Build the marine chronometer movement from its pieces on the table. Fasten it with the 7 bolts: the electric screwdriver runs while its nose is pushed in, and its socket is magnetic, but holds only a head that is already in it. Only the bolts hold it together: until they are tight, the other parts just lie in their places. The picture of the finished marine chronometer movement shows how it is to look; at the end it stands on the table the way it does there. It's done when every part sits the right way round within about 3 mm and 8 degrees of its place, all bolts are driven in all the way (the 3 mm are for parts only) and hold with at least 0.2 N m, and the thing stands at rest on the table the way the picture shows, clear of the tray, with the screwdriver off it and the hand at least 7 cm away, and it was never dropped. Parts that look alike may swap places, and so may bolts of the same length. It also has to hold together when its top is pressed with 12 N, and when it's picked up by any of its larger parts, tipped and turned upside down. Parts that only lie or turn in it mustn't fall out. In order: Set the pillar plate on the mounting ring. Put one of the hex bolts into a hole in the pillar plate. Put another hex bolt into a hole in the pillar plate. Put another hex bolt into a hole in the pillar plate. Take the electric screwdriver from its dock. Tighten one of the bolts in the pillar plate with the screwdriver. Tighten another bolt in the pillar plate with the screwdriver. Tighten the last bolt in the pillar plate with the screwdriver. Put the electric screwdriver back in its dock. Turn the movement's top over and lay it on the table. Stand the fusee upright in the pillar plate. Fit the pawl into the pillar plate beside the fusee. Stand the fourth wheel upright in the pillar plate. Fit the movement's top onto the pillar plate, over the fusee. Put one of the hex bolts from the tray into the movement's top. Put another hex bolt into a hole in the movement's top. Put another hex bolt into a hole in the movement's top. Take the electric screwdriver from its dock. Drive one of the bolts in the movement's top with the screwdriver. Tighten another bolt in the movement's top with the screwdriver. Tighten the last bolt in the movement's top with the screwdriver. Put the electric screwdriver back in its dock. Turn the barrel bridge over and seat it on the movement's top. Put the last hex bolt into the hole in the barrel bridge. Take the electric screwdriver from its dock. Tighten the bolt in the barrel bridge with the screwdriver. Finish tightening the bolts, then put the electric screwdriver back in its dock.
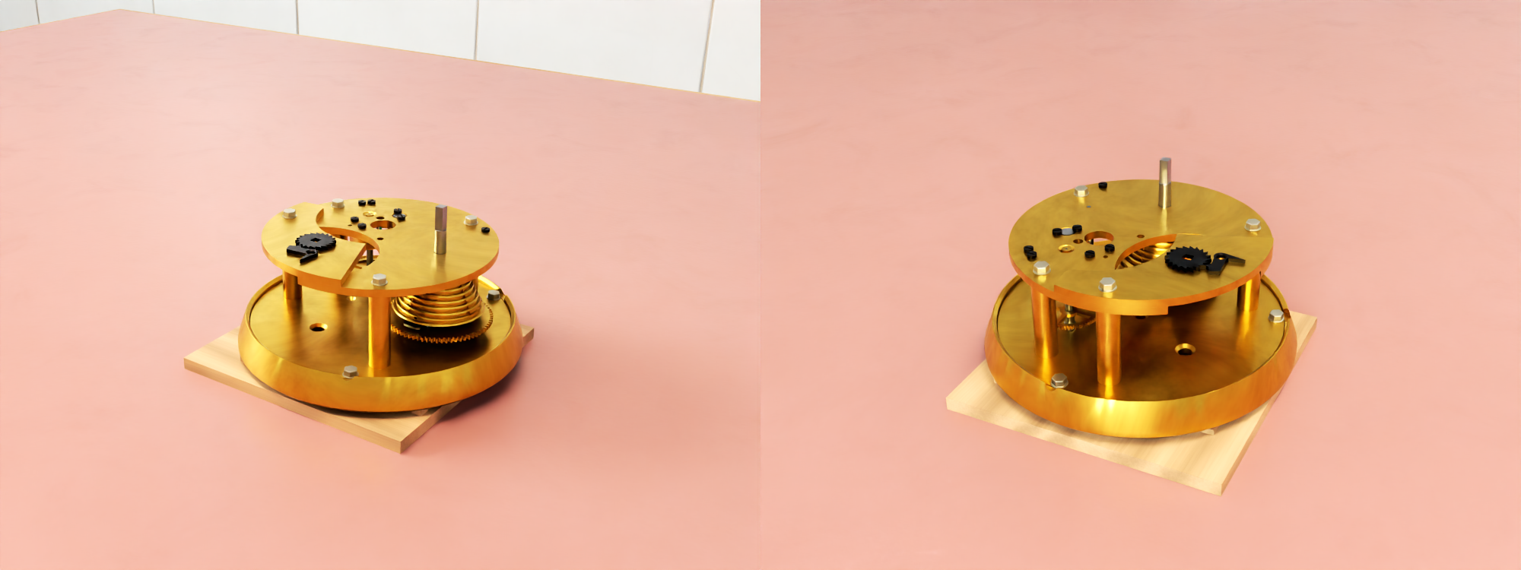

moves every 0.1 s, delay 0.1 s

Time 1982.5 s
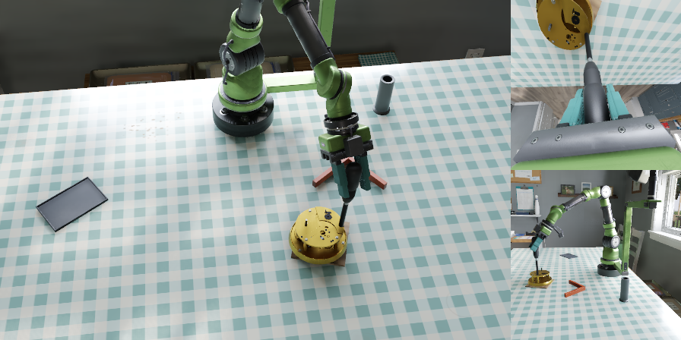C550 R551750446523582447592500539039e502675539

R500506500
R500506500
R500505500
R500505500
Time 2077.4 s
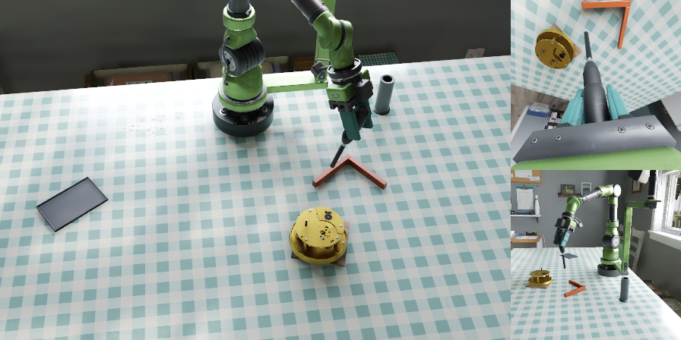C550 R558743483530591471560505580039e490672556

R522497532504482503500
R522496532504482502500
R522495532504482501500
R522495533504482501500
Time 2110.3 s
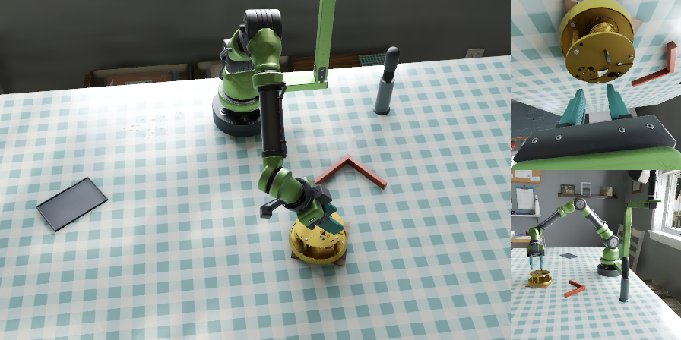C550 R543780448560579514478500597040e502692505

R497501497500501500500
R500500500
hold
hold
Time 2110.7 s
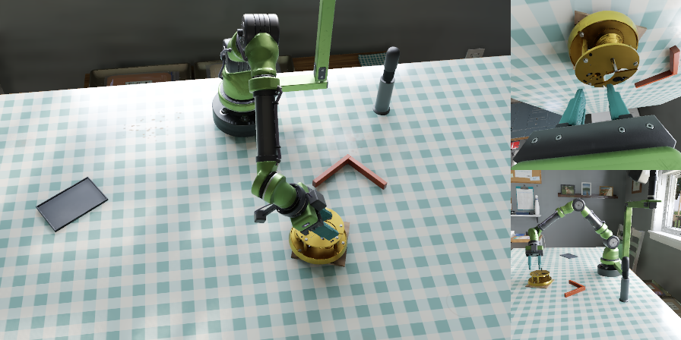C550 R541781446560579513480500598040e501693504

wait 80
R501499500500500501500
R502498501499500503500
R505497503499500505500
R508496505499500508500
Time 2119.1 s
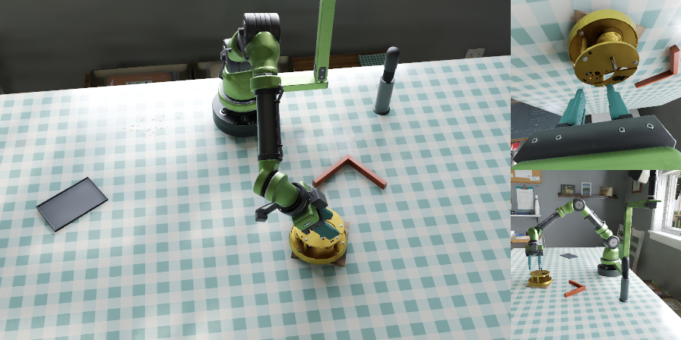C550 R541780446559580512480500598040e502693505

R510497507498500511500
R511499509497500513500
R511500509497500512500
R510502508498500511500
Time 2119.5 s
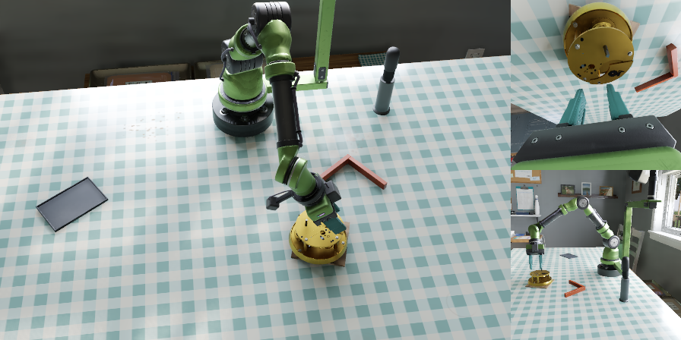C550 R546779450544589509480500598040e509689512

R508503506498500508500
R505503503499500505500
R502502501500500503500
hold
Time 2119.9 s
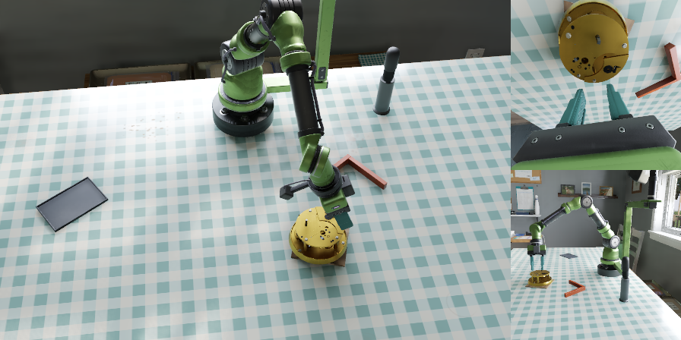C550 R549780452535594507480500598040e512688514

hold
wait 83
R500499501
R500495502e503498504
R499490503
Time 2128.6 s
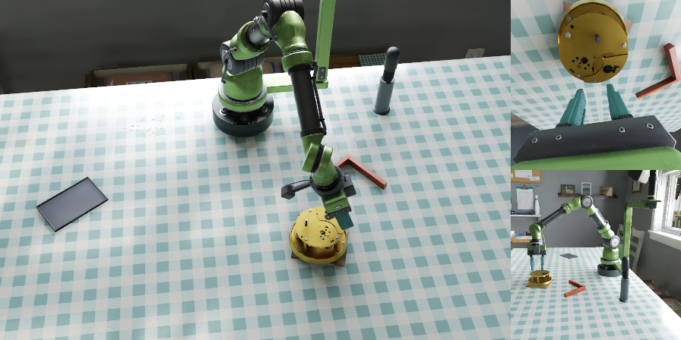C550 R549779452533594507480500598040e513688514

R498483503
R497475504
R498468507
R497464510
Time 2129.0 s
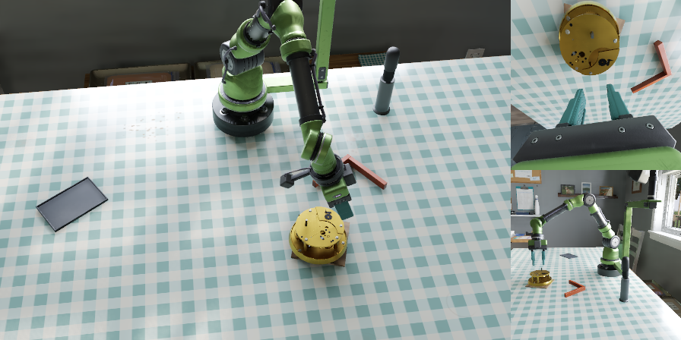C550 R548771454533594507480500598040e512686518

R496463510
R495465508
R496470506
R497476504
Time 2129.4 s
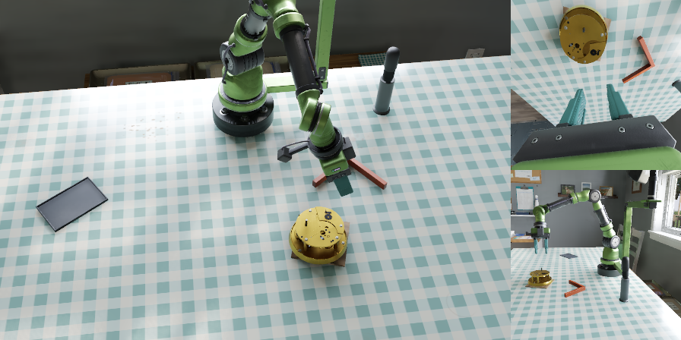C550 R546755458533594507480500598040e507680525

R499484503
R499490503
hold
hold
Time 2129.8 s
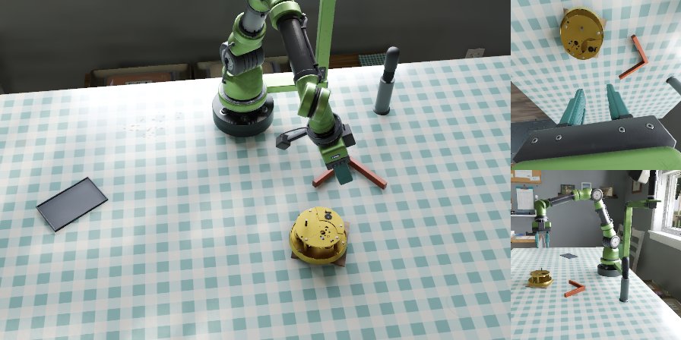C550 R545749459533594507480500598040e506679528

hold
hold
hold
hold
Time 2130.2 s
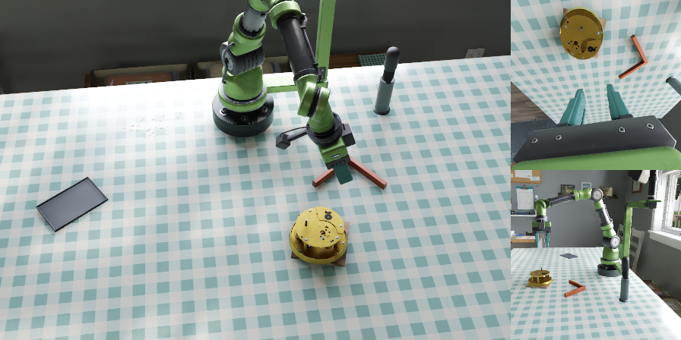C550 R545749459533594507480500598040e505679528

hold
hold
hold
hold
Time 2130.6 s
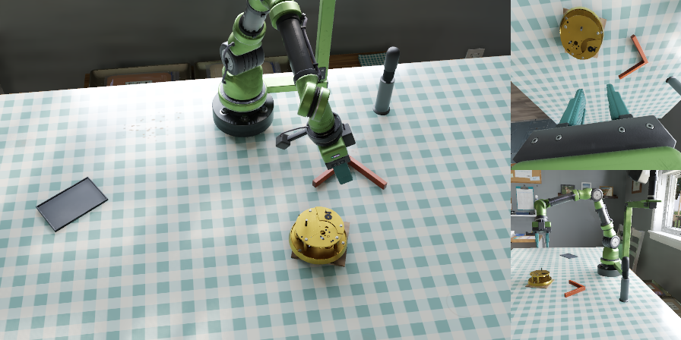C550 R545749459533594507480500598040e505679528

done
